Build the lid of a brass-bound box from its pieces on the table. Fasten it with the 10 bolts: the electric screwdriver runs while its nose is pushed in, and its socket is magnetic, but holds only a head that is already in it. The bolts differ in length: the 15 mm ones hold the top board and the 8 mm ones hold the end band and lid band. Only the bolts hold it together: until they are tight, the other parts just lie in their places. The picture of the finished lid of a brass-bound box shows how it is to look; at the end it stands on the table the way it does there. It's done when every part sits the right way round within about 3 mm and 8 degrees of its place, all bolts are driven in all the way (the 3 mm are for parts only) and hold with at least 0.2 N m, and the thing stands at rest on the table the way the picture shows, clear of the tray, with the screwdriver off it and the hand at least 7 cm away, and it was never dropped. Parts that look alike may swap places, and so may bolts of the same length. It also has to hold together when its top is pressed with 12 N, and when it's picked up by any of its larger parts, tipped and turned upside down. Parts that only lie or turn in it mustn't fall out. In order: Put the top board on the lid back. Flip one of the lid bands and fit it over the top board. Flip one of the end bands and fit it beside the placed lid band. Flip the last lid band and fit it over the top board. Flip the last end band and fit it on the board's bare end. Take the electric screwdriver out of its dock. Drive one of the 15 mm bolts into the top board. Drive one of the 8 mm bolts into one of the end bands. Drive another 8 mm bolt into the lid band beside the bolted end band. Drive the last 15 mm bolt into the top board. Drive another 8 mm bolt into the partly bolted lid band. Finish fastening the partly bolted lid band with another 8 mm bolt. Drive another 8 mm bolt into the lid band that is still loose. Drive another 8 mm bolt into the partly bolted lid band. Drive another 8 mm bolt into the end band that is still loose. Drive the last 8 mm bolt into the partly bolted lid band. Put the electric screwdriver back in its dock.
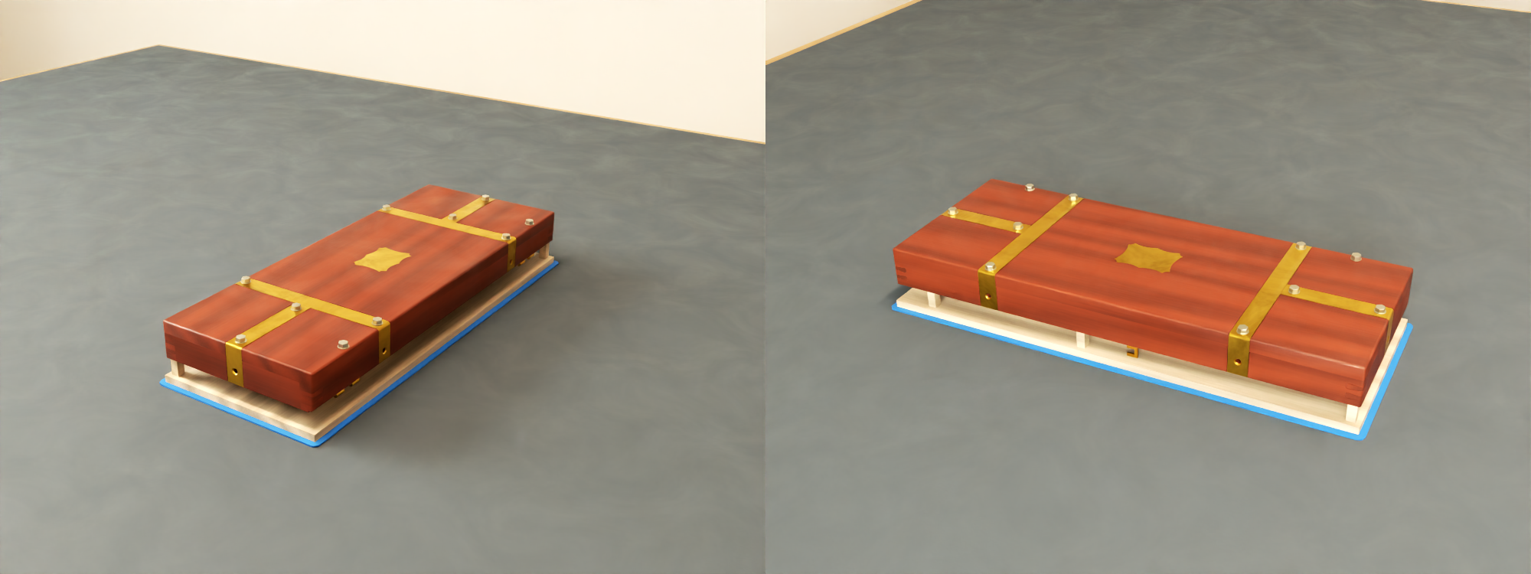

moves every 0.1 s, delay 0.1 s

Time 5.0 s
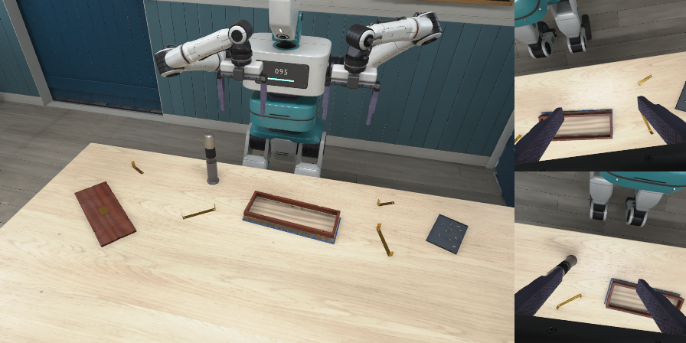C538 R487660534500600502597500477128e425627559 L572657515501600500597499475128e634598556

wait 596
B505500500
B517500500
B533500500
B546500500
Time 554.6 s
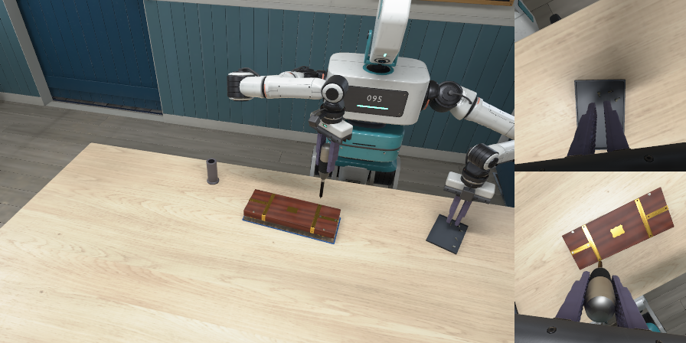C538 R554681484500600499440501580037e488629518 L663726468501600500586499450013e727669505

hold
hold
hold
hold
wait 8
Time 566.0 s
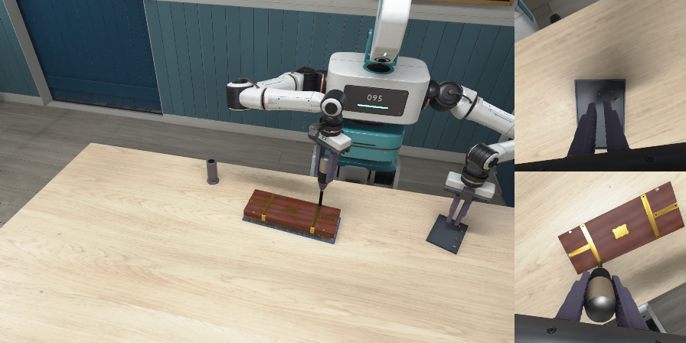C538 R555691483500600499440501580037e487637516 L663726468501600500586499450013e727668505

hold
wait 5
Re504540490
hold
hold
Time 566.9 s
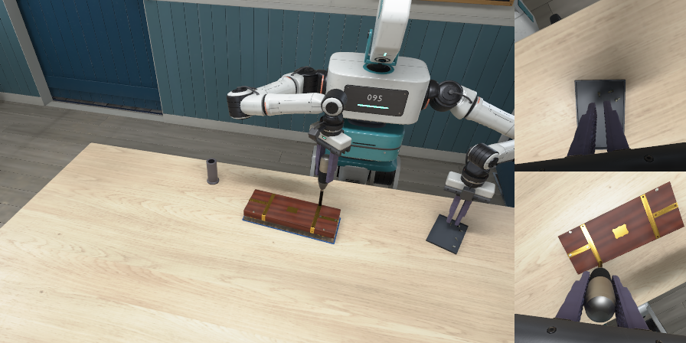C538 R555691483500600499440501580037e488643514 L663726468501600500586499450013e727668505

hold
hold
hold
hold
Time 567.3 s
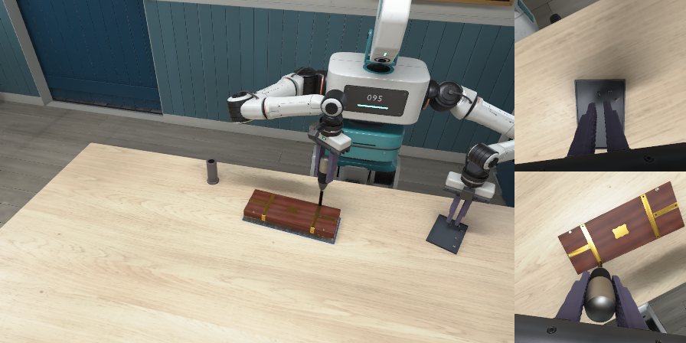C538 R555691483500600499440501580037e488646514 L663726468501600500586499450013e727668505

hold
hold
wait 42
R500502500 L500501500500500500503
R500500500 L500504501500499500500
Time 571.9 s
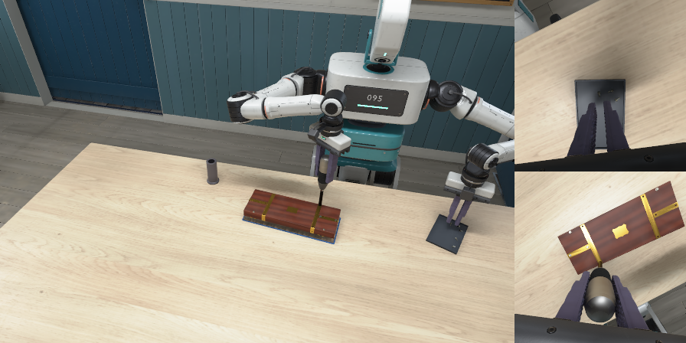C538 R555691483500600499440501580037e488646514 L663726468501600500586499450013e727668505

R500497500 L501507502500499500496
R500492500 L503511503500499499500
R500486500 L502512503500499499500
R500479500 L501511502500499500500
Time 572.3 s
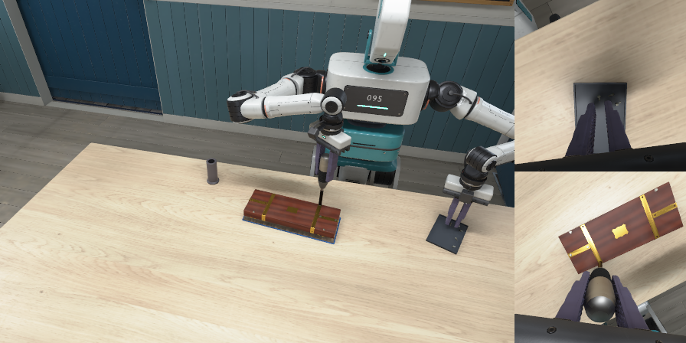C538 R554689483500600499440501580037e488646514 L664729469502600500587498451016e728668506

R500478500 L501509501
R500478500 L501507500
R500481500 L500505500
R501486500
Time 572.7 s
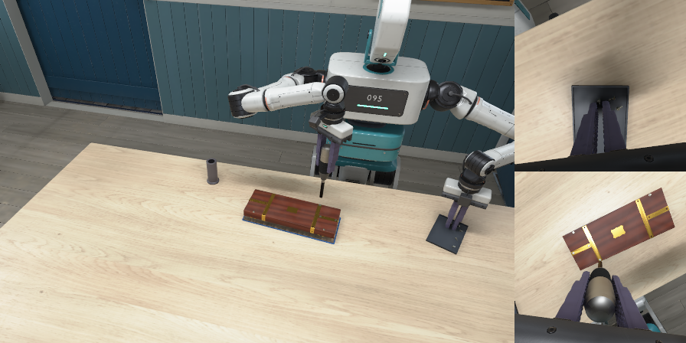C538 R554680483500600499440501580037e489641513 L664733469502600500588498452009e728669507

R500492500 L500501500500500500491
hold
hold
hold
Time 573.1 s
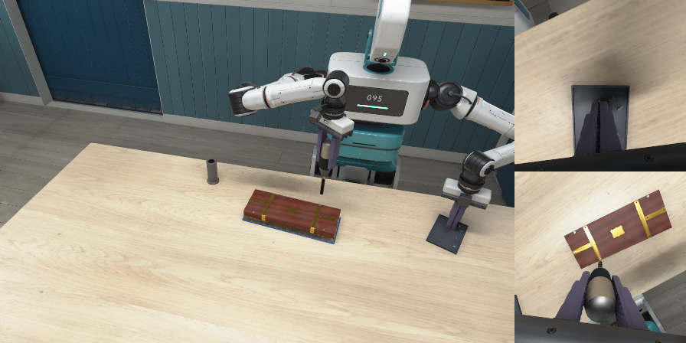C538 R554677483500600499440501580037e490639513 L664733469502600500587498452002e728669507

hold
hold
hold
hold
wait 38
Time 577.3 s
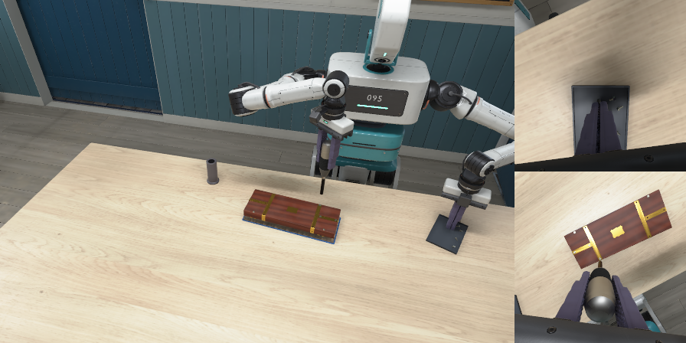C538 R554678483500600499440501580037e490639513 L664733469502600500587498452001e728669507

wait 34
R502498500
R506496500 L500499500
R514494499e510488494 L500495500500499500500
R525493498500499500500e516477491 L497490501501499501500
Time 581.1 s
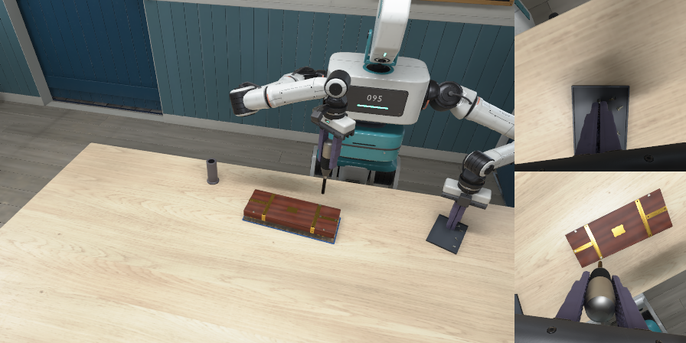C538 R556677483500600499440501580037e491639512 L664733469502600500588498452001e728669507

R536493497e524468489 L493487502503497502500
R546497495500498500500e533469485 L487485503505495503500
R549502495 L481485504508492505500
R544505496 L475485504511490506500
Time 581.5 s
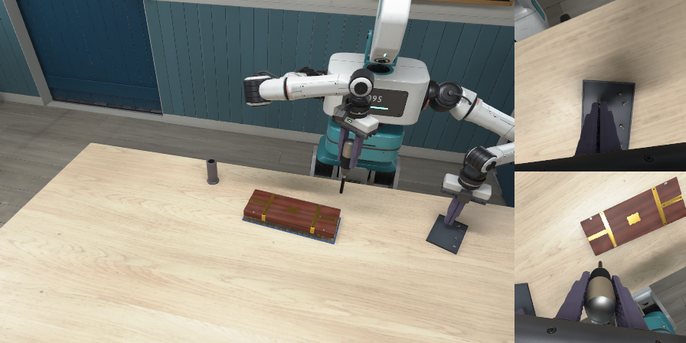C538 R573675482500600500438500578037e501627507 L660727470498600505590504457001e726670504

R533507497499499499500 L470487505514488507500
R521506499 L467488507515486507500
R512504500 L465489508516486507500e482509483
R505501500 L464491507516487507500e484503483
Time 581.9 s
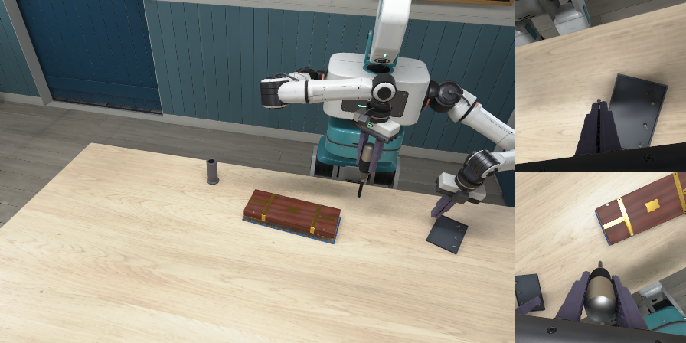C538 R586678481500600499437501578037e513626500 L646721473485596524595520478001e719676496

L464494506517487506500
L464496506517487505500
L464497506518488504500
L464498506518488504500
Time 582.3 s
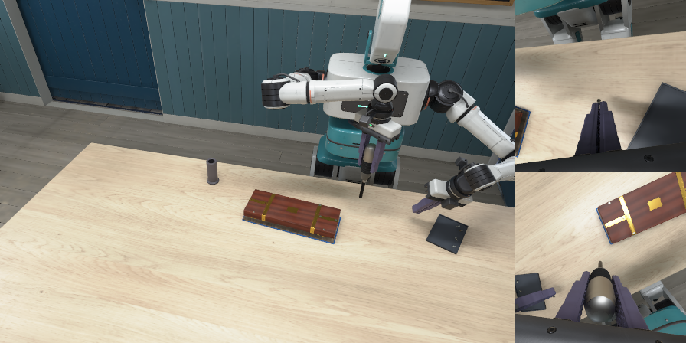C538 R587679481500600499437501578037e514626500 L631719475471585544595530504001e711680489

L464499506518488503500
L464500506519489503500
L465501506519490502500
L465503505519490501500
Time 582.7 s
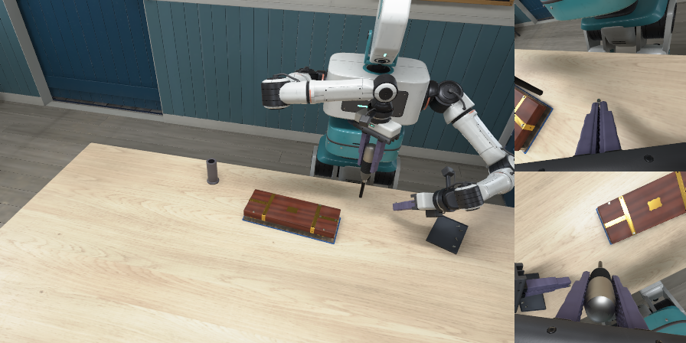C538 R587679481500600499437501578037e514626500 L615718477459568561591530528001e701686485

L466505505520491501500
L467507505520492501500
L468509505520493500500
L469510504520493500500
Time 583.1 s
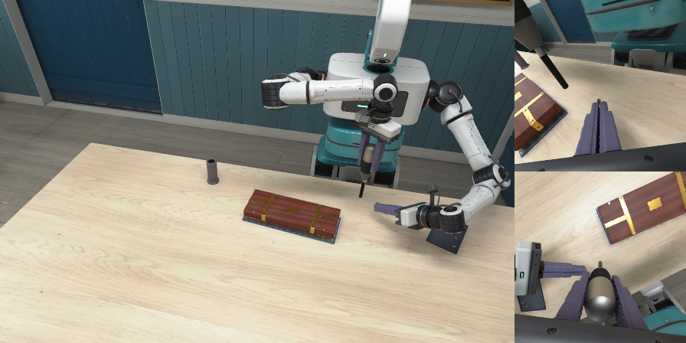C538 R587679481500600499437501578037e514626500 L600721480450547573586518547001e689693483

L472509504518494500500
L477508503515496499500
R500499500 L483505502511497499500
L489503501507498500500
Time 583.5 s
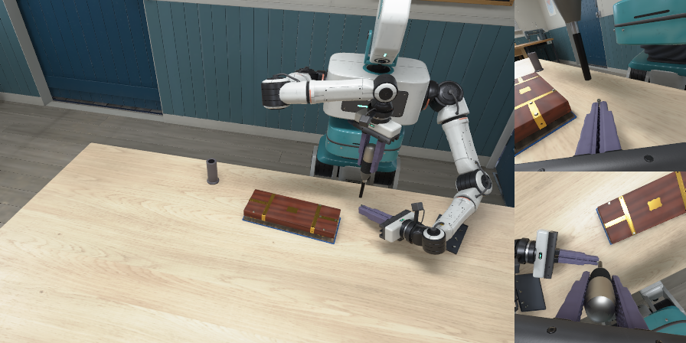C538 R587679481500600499437501578037e514626500 L589725481445527579583504556001e678699484

L494502501503499500500
hold
hold
hold
hold
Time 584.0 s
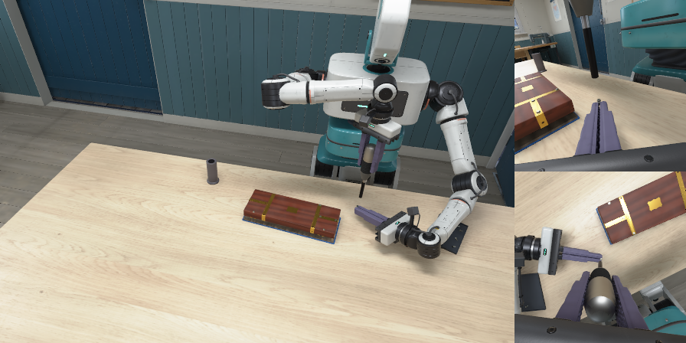C538 R587679481500600499437501578037e514626500 L587726481444524579582501557001e675701484

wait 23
L500498500
L500495500
L500491499
L501487499
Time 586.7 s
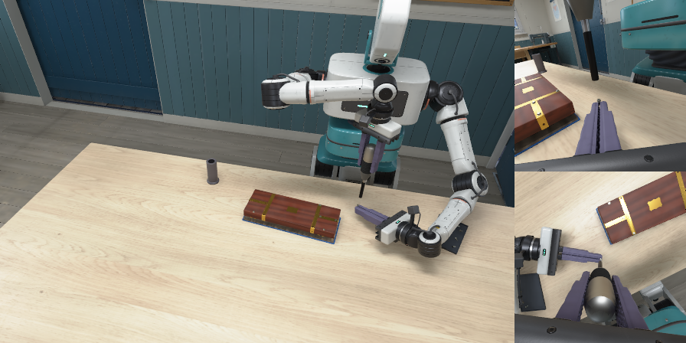C538 R587679481500600499437501578037e514626500 L587724481444524579582501557001e675700484

L501485499
L501485500501500500500
L500487500
L500490500
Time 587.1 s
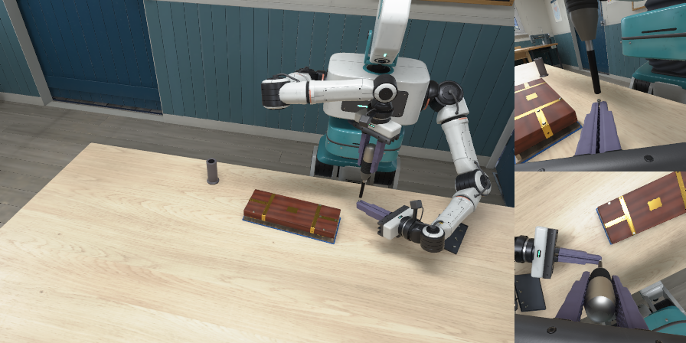C538 R587679481500600499437501578037e514626500 L587718481444524579582501558001e676699483

L500492500
R500499500500499500500 L501494500
R500499500500496500500
R500499500500493500500 L500498500
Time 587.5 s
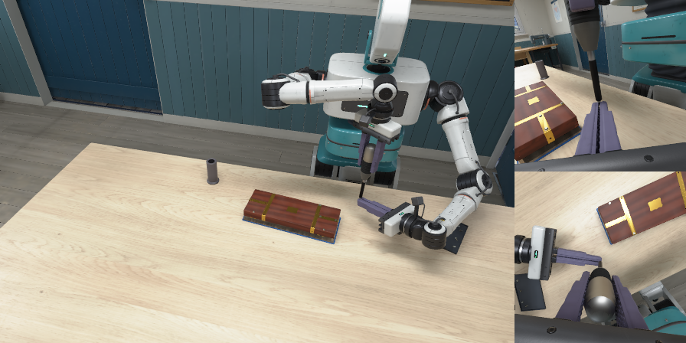C538 R587679481500600499436501577037e514626500 L587715481444524579582501558001e677698482

R500500500500490500500
R500500500500488500500
R500500500500488500500 L500498500
R500500500500488500500
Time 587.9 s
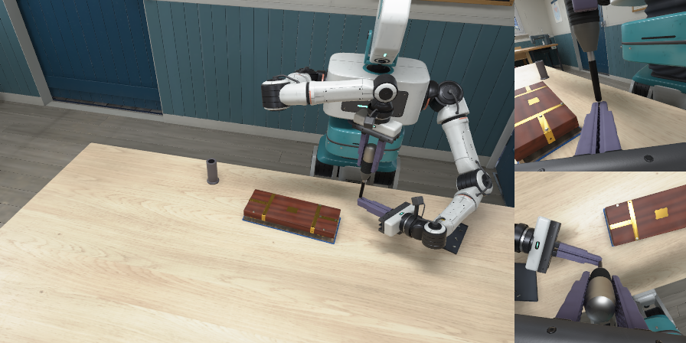C538 R587678481501600499425501566037e514627500 L587715481444524579582501557001e677698482

R500500501500488500500
R500499501500488500500
R500499500500494500500
R500500500501503500500
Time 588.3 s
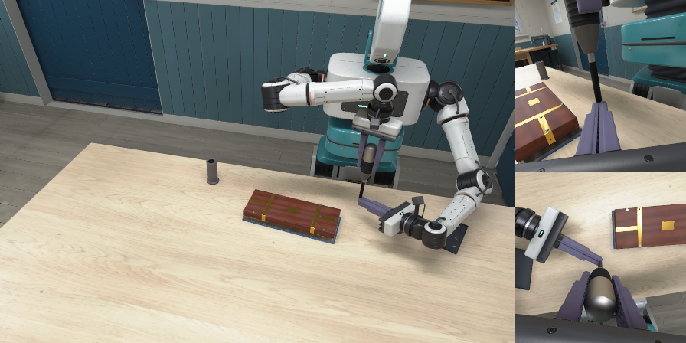C538 R587679481501600499415501552037e514628499 L587715481444524579582501557001e677698482

R500500500500509500500
R500499501500511500500
R500499500500512500500
R500499500500510500500
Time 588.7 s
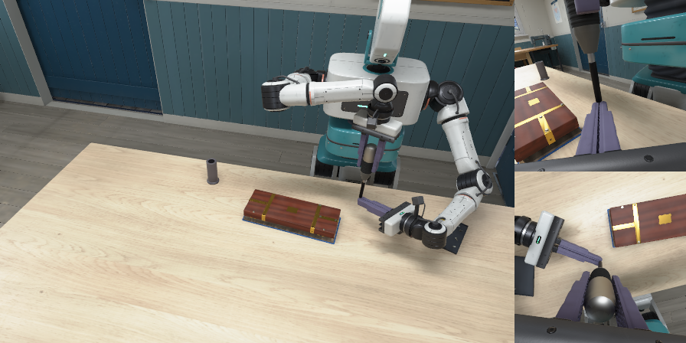C538 R587679481501600499422501563037e514628499 L587715481444524579582501557001e677698482

R500499500500504500500
R500499500500497500500 L500500500
R500499500500495500500
hold
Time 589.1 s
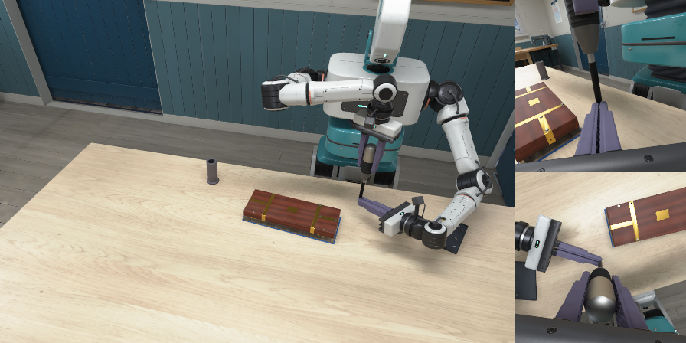C538 R587679481501600499424501565037e514627500 L587715481444524579582501558001e677698482

hold
hold
Le498503503
hold
hold
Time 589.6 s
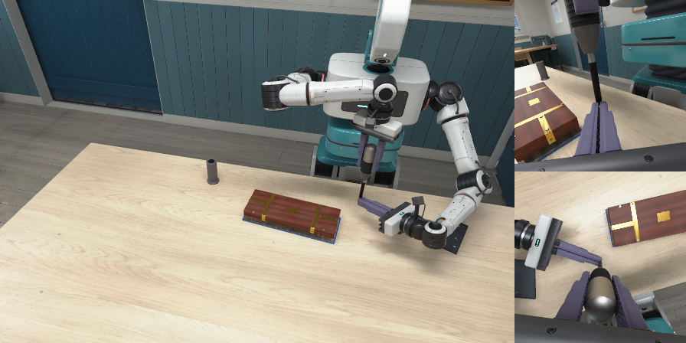C538 R587679481501600499423501564037e514627500 L587715481444524579582501558001e677699483

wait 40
L500500500500500500514
L500500500500500500508
hold
hold
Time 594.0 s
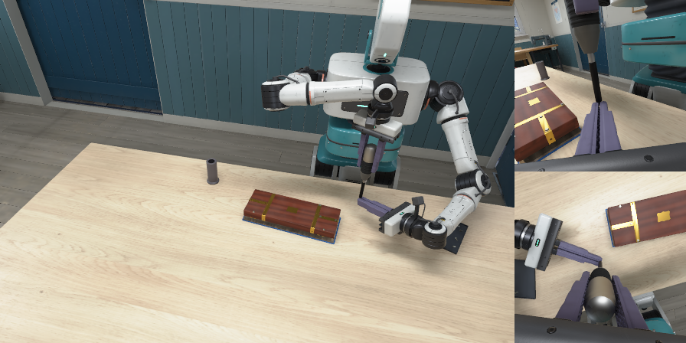C538 R587679481501600499423501564037e514627499 L587715481444524579582501558001e676699483

hold
L501500499
R500497500 L502500498
R499493500 L504498495
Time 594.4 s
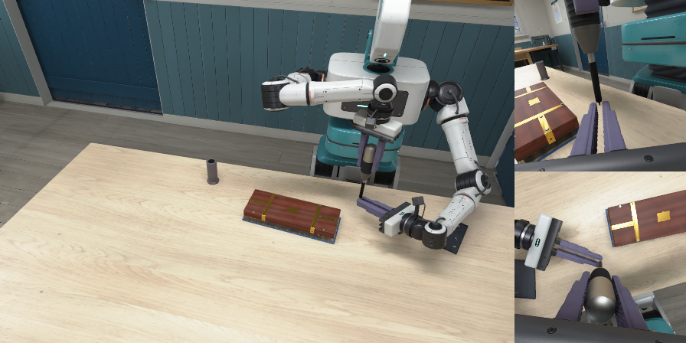C538 R587679481501600499423501564037e514627499 L587715481444524579582501558009e676699483

R496490499 L506497492500499499500
R489488494500502500500e494491506 L509497491501498496500
R481486489501503500500e488484512 L512496491502497492500
R471486484500504500500 L514496492504496487500
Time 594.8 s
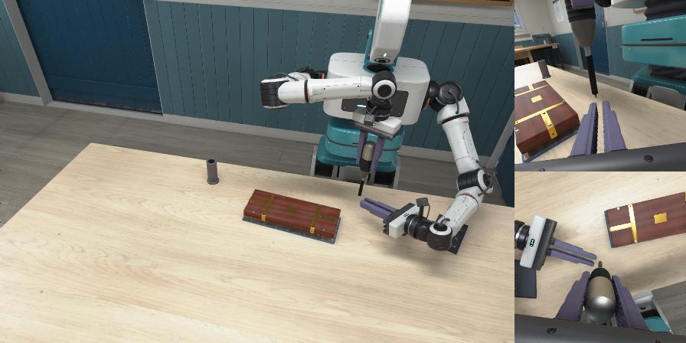C538 R584675480501600499424501565037e513625501 L590714478443524579581498559009e678697482

R463489480499506500500 L515496495505495482505
R457495477500507500500 L515497498506493479500
R454500475500507500500 L515496499507491477500
R455507476500507501500 L516496499508491476500
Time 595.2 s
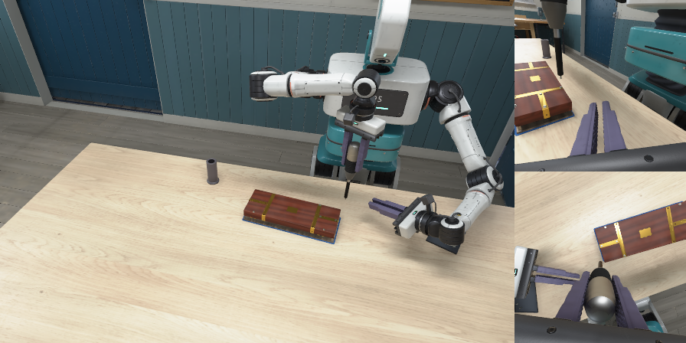C538 R569671471501600499430501571037e504624506 L596712475444533576572475564009e684693481

R457513477500507501500 L517496500508490476497
R464515480500506501500e486508508 L517496500507489476500
R473513485499504500500 L517496500506489477500
R482510491499503500500 L517495499506488477500
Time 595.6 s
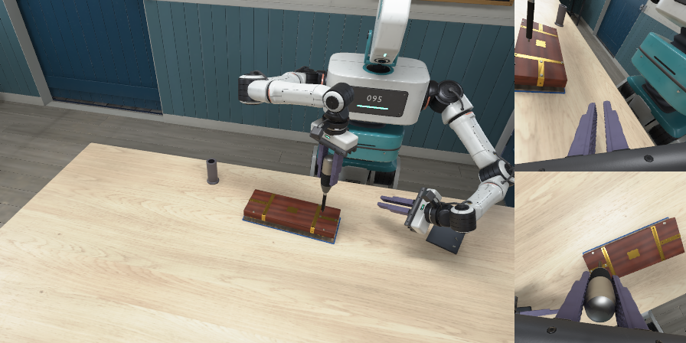C538 R551677461501600500437501578037e496628510 L603710475447545572546445569011e692687480

R490507495 L516496500507487477500
R496502497 L516496500507486478500
L517497499506486478500
L517499499505485479500
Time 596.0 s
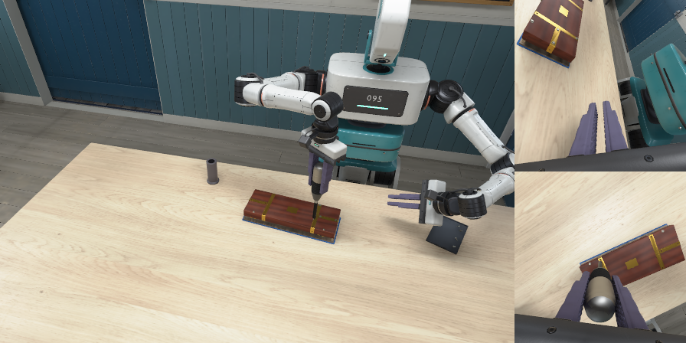C538 R545680458501600499439501579037e494630512 L610708475451556566510428569011e699680480

L517500499505484479504
L518501499505484479500
L518501499504483480500
L518502499504482481500
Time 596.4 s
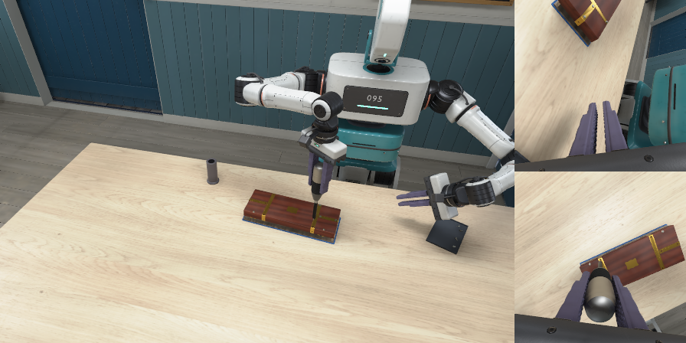C538 R545680458501600499439501579037e494630512 L618708474455567560471426561014e705674482

L519502499504482481500
R500499500 L518502499503481481500
L518502499503480481500
L518501499503480482503
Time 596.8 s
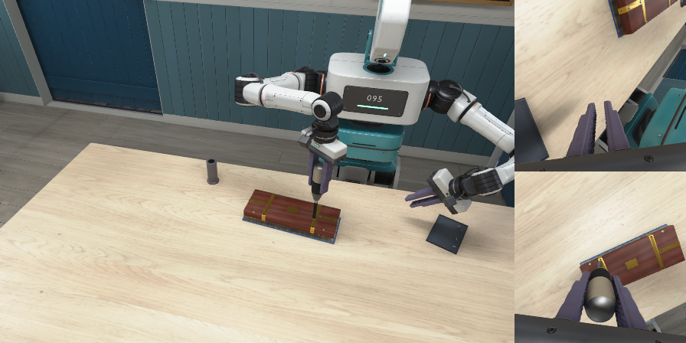C538 R545680458501600499439501579037e494630512 L626709474460576551435437543015e711669485

L518501499502480483500
L519502499502479484500
L519502499501479484497
L519502500501478484500
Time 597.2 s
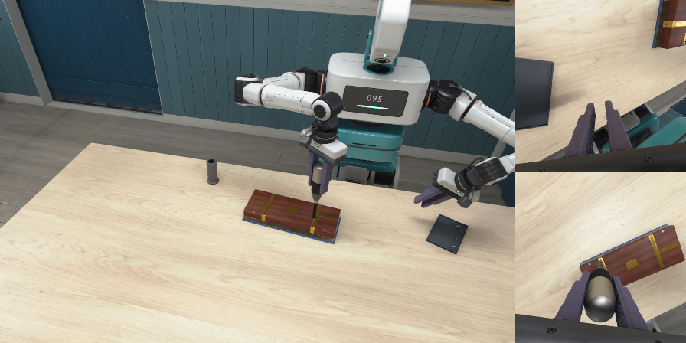C538 R545680458501600499439501579037e494630512 L634710473466584543412456517018e716664488

L518502500501478485500
L518502499500478486500
L518503498500477486500
L517505499500476487500
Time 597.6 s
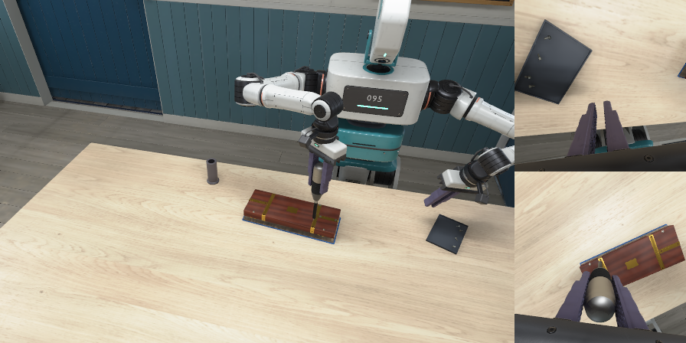C538 R545680458501600499439501579037e494630512 L642711473474591533404478485013e721661492

L517506499499476488500
L517506498498476488500
L517507498497476489500
L517508499497476490500
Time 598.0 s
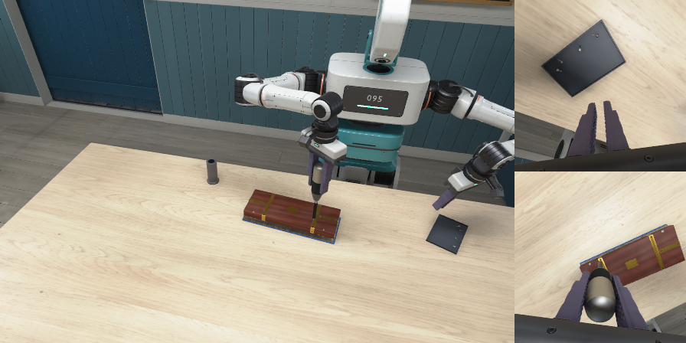C538 R545680458501600499439501579037e494630512 L649713472481595523413495451013e724658497

L517508499497475490500
L517507499497475491500
L517507499496475491500
L517507498495475492500
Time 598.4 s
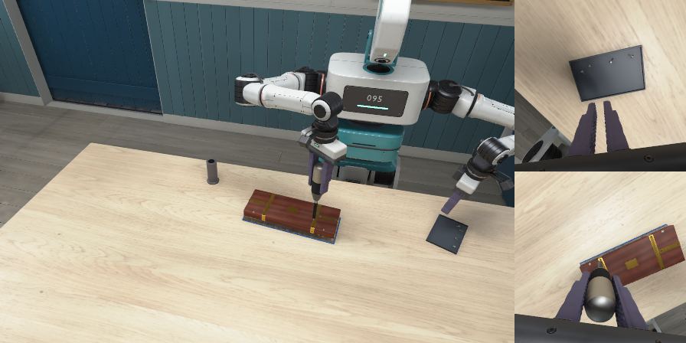C538 R545680458501600499439501579037e494630512 L657716472489599512437502422013e728657502

L517507498495476493500
L515509499496478494500
L512512500496482495500
L509513500497487496500
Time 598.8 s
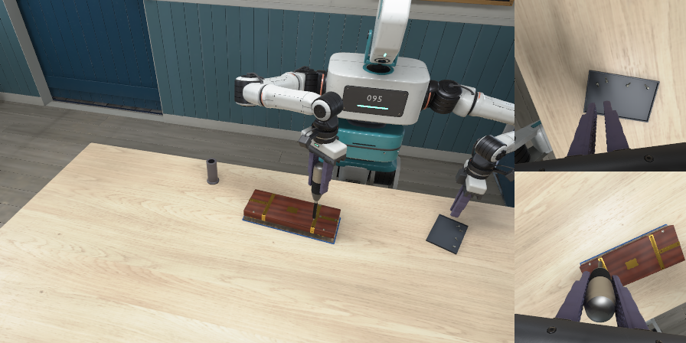C538 R545680458501600499439501579037e494630512 L664720471497600503469501405013e731655507

L506512500498492498500
L503509500499496499500
L501507500
hold
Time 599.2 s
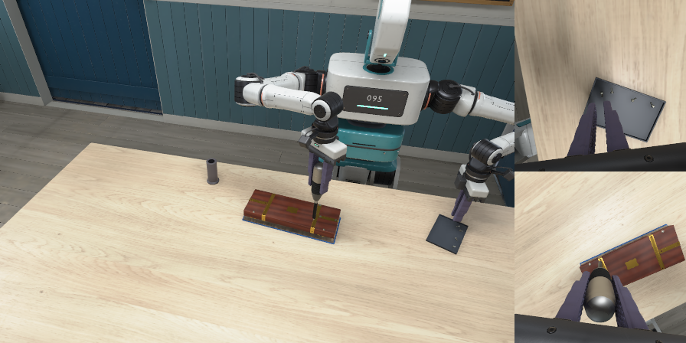C538 R545680458501600499439501579037e494630512 L667725471500600499483499401013e732656509

L500501500
hold
hold
hold
hold
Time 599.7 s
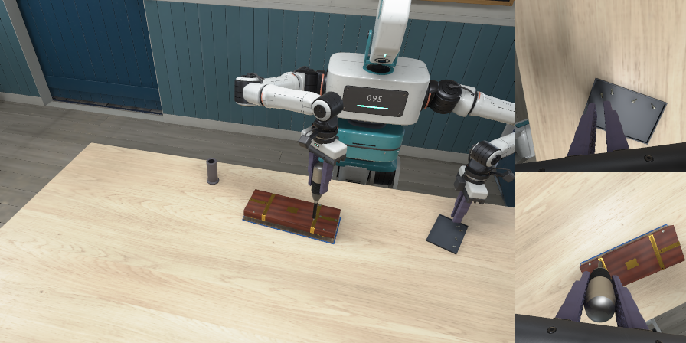C538 R545680458501600499439501579037e494630512 L667726471501600499483499401013e731656509

hold
hold
hold
hold
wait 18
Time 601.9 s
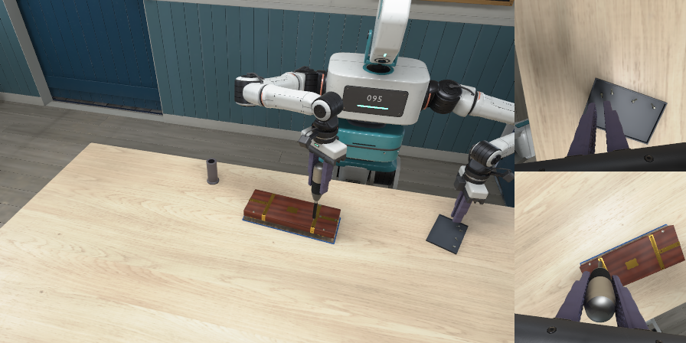C538 R545680458501600499439501579037e494630512 L667726471501600499483499401013e731656509

hold
hold
hold
hold
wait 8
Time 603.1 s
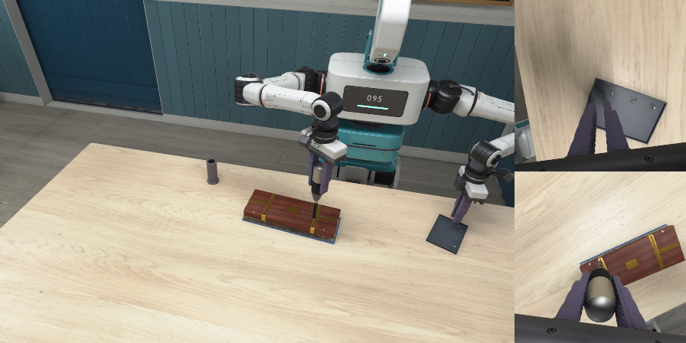C538 R545680458501600499439501579037e494630512 L667726471501600499483499401013e731656509

hold
hold
hold
hold
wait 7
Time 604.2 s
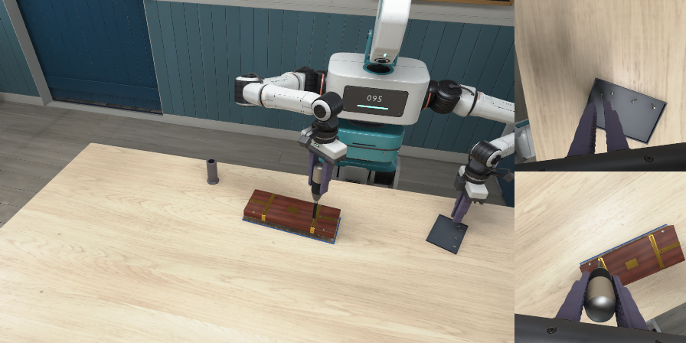C538 R545680458501600499439501579037e494630512 L667726471501600499483499401013e731656509

hold
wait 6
R500501501
R500503501
R500506500
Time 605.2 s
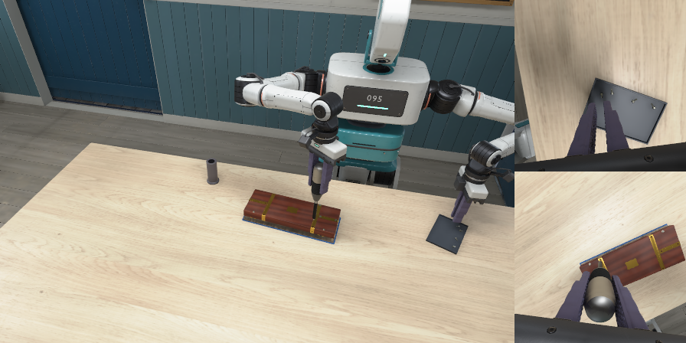C538 R545681458501600499439501579037e494630512 L667726471501600499483499401013e731656509

R501510500
R501512501
R500512501
R500510501
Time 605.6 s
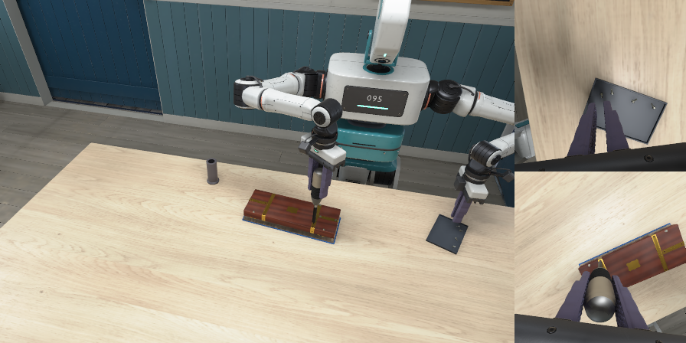C538 R546685458501600499439501579037e493632512 L667726471501600499483499401013e731656509

R500507501
R501504500
R500503500
R500502500
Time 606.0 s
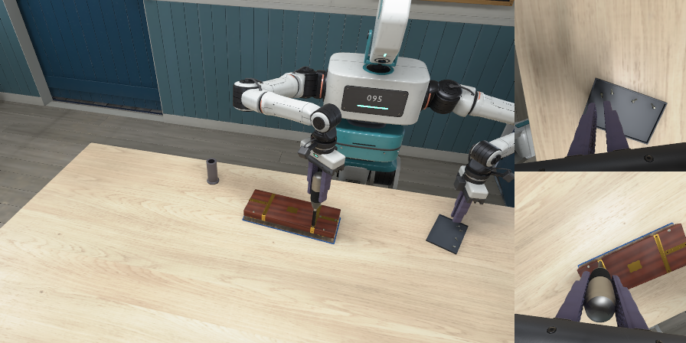C538 R546689458501600499439501579037e492634512 L667726471501600499483499401013e731656509

hold
hold
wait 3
Re501509497
hold
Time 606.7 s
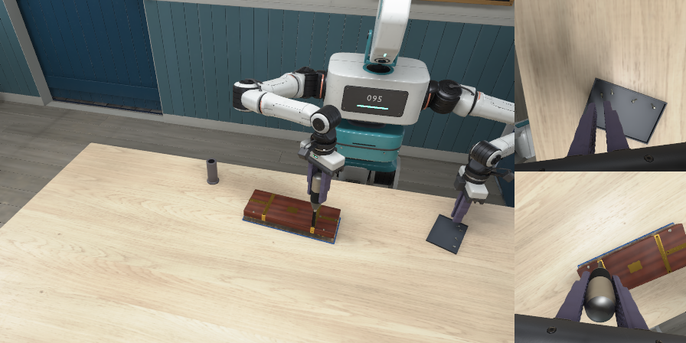C538 R546690458501600499439501579037e492634512 L667726471501600499483499401013e731656509

hold
hold
R501500500
hold
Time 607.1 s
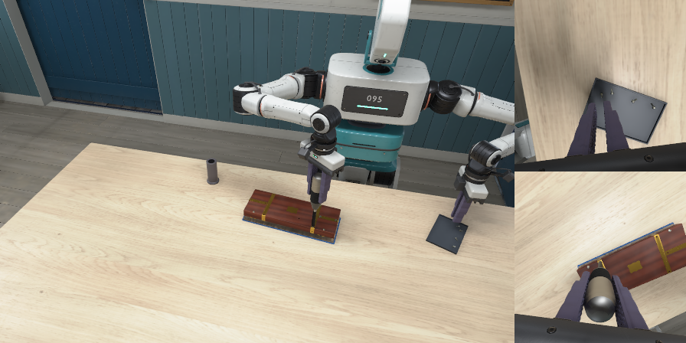C538 R545690458501600499439501579037e492637511 L667726471501600499483499401013e731656509

R500502500
R500503500
R500505500
R500506500
